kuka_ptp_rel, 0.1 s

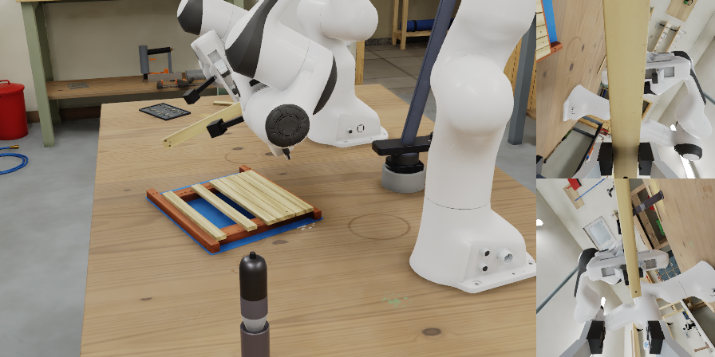R joints 24 -2 -4 156 108 81 -36, 391 -46 264, 0 100 0, -50 0 -87, 36. L joints 19 -13 -6 163 96 76 -38, 366 105 262, -1 -99 -15, 38 -14 92, 21. Camera 587 1299 625, -18 -90 -40, -98 21 -2

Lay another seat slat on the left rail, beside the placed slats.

L: PTP_REL {A1 1.90, A2 1.43, A3 1.53, A4 -1.00, A5 4.63, A6 0.63, A7 0.97}
L: GRIP(0.0)
